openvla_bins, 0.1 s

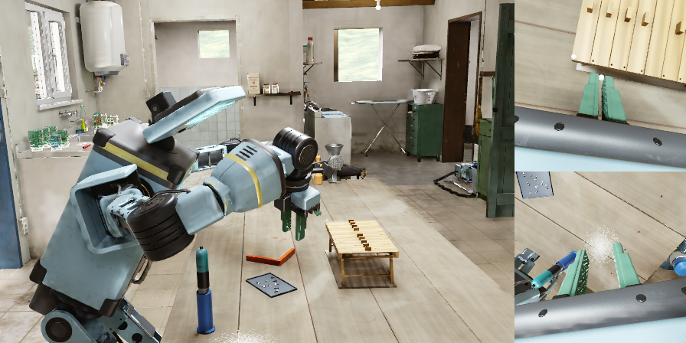R 81 131 1099, 2 86 52, 65 38 -65, 32. L 210 139 1714, 56 81 17, -1 22 -98, 6. Base. Camera 1416, -3 -98 -20

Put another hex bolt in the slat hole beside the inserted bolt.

128 128 128 128 128 128 74 131 133 132 127 129 123 0 128 128 128
